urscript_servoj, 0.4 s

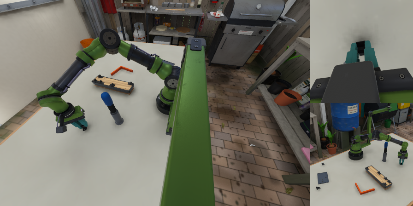R joints -1 58 52 81 -70 77 89, 431 269 33, 1 -1 -100, -76 -65 0, 17. Camera -3 427 540, 14 -60 -78, -97 -23 0
servoj([-0.0220, 1.0137, 0.9161, 1.4075, -1.2280, 1.3452, 1.5586])
rq_move(210)

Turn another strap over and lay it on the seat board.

servoj([0.1045, 0.9206, 0.9488, 1.5285, -1.1821, 1.3239, 1.7807])
rq_move(254)
